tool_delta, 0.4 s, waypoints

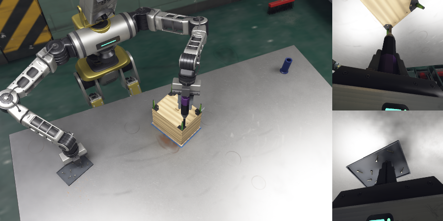R -429 1373 647, 0 100 0, 82 0 57, 2. L 69 1075 766, -3 95 -31, 99 -1 -12, 34. Base. Camera 2148, -1 82 57, 100 1 0

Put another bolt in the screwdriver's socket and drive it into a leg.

R500505480498502503498 L501501504500500500490 B500500500
